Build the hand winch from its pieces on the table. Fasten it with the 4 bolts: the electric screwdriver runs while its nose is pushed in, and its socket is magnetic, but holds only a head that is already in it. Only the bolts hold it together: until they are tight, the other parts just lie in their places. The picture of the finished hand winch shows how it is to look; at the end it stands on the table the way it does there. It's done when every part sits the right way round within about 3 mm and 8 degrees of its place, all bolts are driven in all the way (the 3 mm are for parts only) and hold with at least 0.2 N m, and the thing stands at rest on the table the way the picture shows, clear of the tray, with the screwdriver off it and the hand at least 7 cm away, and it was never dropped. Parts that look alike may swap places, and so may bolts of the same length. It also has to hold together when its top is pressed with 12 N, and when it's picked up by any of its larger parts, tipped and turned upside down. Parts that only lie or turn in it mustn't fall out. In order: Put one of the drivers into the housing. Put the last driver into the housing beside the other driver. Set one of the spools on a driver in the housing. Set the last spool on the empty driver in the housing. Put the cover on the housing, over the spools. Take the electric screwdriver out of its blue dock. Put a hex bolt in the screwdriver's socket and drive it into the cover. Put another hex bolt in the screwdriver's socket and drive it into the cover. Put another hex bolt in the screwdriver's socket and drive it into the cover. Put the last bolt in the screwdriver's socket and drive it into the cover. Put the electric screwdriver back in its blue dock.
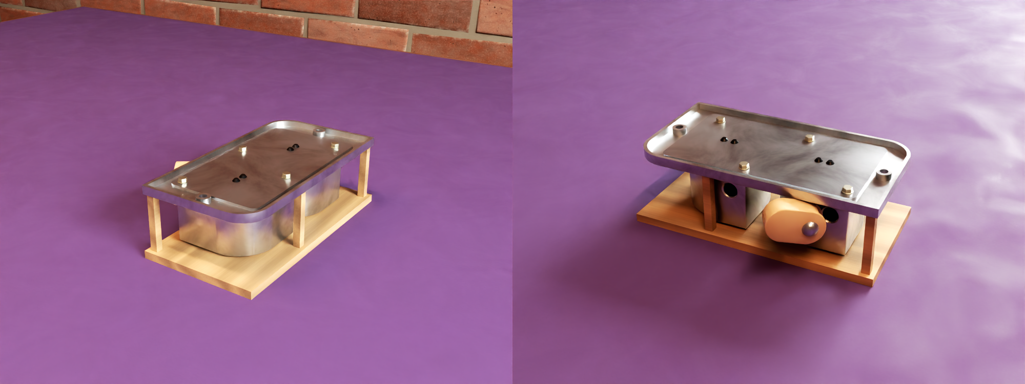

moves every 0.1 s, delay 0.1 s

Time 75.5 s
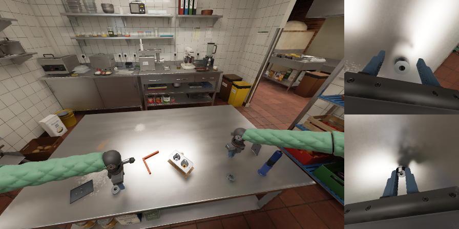C536 R608688378500600500599500513017e681571295 L425680328501600500533500406072e317591270

L457503478
L466502482
L478500489
L490500495e498494496
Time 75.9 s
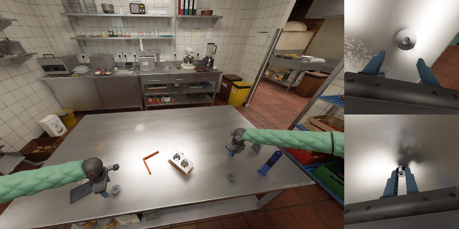C536 R609688379500600500599500513017e681571295 L407682319501600500533500406072e310584251

L496500498
hold
hold
hold
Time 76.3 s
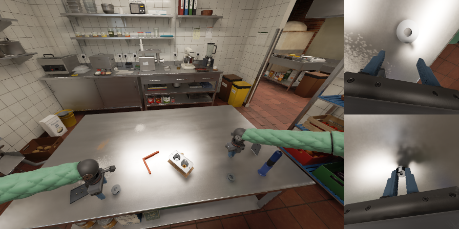C536 R608688379500600499599500513017e681571295 L405682318501600500533500406072e309582248

hold
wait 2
R500496499
R499490499
R497479499501501500500
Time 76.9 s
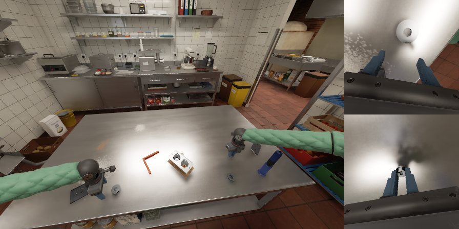C536 R609688379500600500599500513017e681571295 L405682318501600500533500406072e309582248

R494469498500503500500
R488460496500507500500
R482455494500510500500
R477455493500511500500
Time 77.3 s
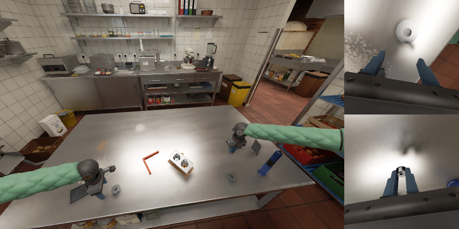C536 R606676378500600500600500508017e682568292 L405682318501600500533500406072e308582248

R472461492499511500500e496492510
R464471492500512500500
R457484490500513500500
R452494488500512500500
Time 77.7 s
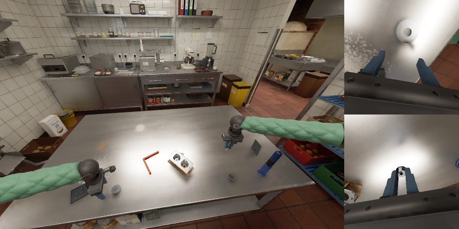C536 R591660375500600501599500488017e682566294 L405682318501600500533500406072e309582249

R449497486500512500500
R448498485500512500500e478506537
R449499486500512500500
R449499486500512500500
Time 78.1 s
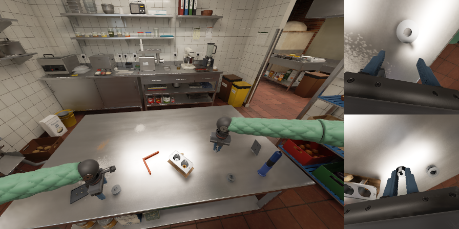C536 R570660369501600500595499470017e675569306 L405683318501600500533500406072e309582249

R449499486500513501500e472510538
R448498486500513501500
R449499486500512500500
R451501486500512500500e465512537
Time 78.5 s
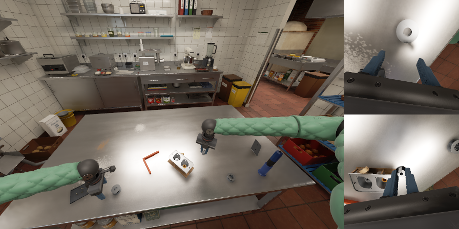C536 R548659364501600500588499452017e665571321 L405682318501600500533500406072e309582248

R453505487500512501500
R460512489500511501500
R468518490500509500500
R475520492500508500500e474517519
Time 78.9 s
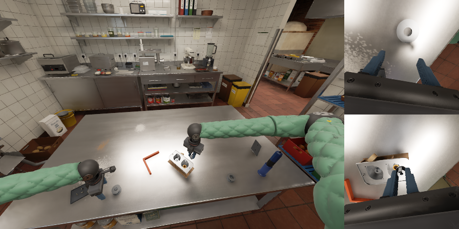C536 R531662359501600500579499439017e651578334 L405683318501600500533499406072e309582248

R483519494500506501500
R489515496501503501500
R494511497501502500500
R497505499
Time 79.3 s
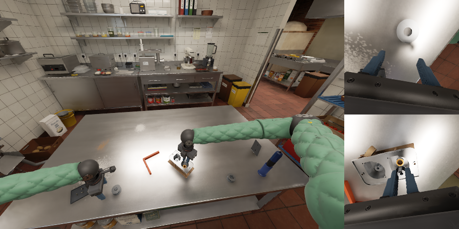C536 R522672357501600500573500432017e643585340 L405683318501600500533500406072e309582248

R499502500
R500501499
hold
hold
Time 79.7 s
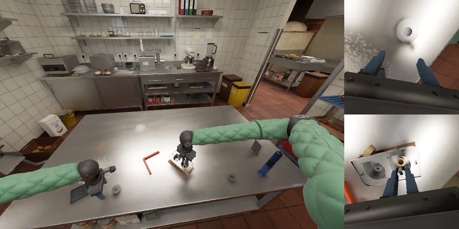C536 R521673357501600500573500432017e642586341 L405683318501600500533500406072e309582248

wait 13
R501500500
R501502500
R502503500
R502504501500501501500
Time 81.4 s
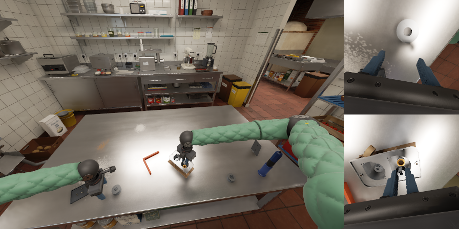C536 R521674357501600500573500432017e641586341 L405683318501600500533500406072e309582248

R501504501
R501504500
R501504500
R501505500
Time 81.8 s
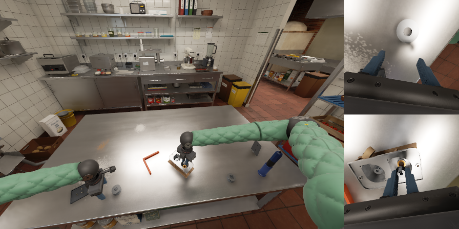C536 R521676357500600500572500431017e642588340 L405683318501600500533500406072e309582248

R501505499
R501504499499500501500e497500502
R501504499
R501504500498500502500
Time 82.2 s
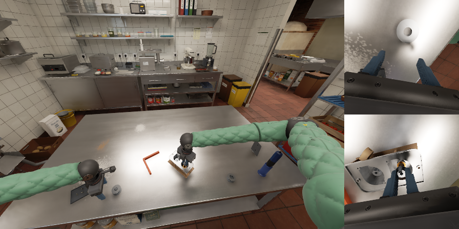C536 R521679357500600500572500431017e641589340 L405683318501600500533500406072e309582248

R501505499498500502500
R501504499497500503500
R501504499495500505500
R501503500493500507500
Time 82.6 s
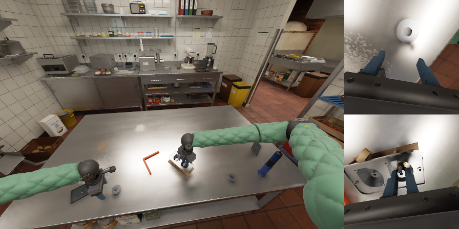C536 R521682357496600495572500431017e642590339 L405683318501600500533500406072e309582248

R501503500493500507500
R502502500495500506500
R502502500
R501502499499500501500
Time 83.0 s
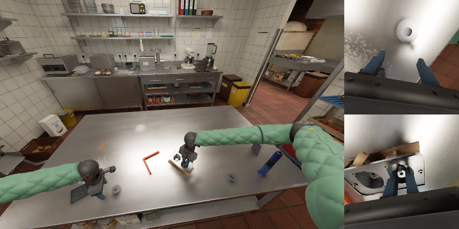C536 R521683358488598487572500431017e645591336 L405683318501600500533500406072e309582248

R501501500
R502500501
R503500501501500499500
R503500501502500498500
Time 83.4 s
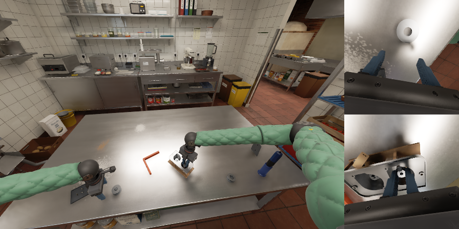C536 R522684358487598486572500431017e646592336 L405683318501600500533500406072e309582248

R502500501504500497500
R502500501505500496500
R501500500505500495500
R501500499506500495500
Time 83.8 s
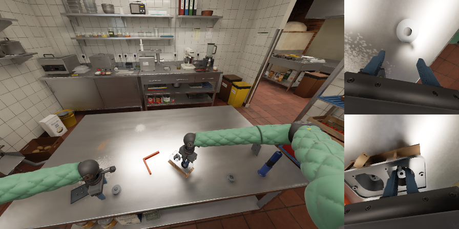C536 R522684359492599491573500431017e644592337 L405683318501600500533500406072e309582249

R500500498506500495500
R500500498504500496500
R499500498503500497500e491499508
R499501497503500498500
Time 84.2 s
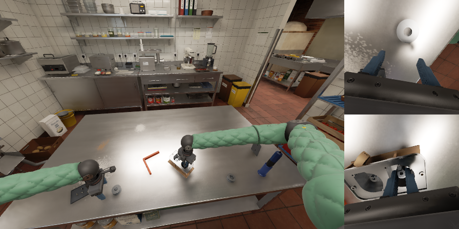C536 R522685358498600497573500431017e642592339 L405683318501600500533500406072e309582248

R499502497
R499504497500500500500
R500504498
R500504499
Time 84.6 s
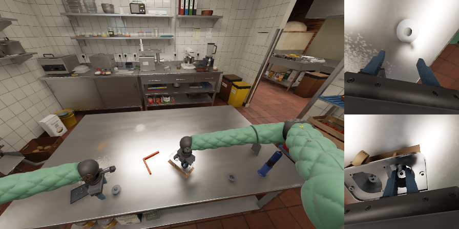C536 R521686358501600500572500431017e640591340 L405682318501600500533500406072e309582248

R501504499
R501504499
R501502499
hold
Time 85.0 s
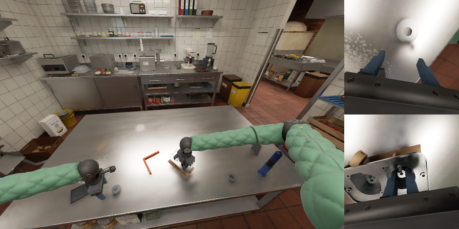C536 R521687358500600500573500431017e640592340 L405682318501600500533500406072e309582248

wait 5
R501501499500500500515
R501501499500500500508
R501500499
R501499499
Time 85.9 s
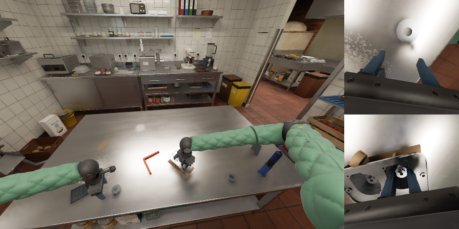C536 R521687358500600500573500431023e640592340 L405682318501600500533500406072e309582248

hold
hold
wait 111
R501498499 L502499499500500501496
R501496499 L504499500
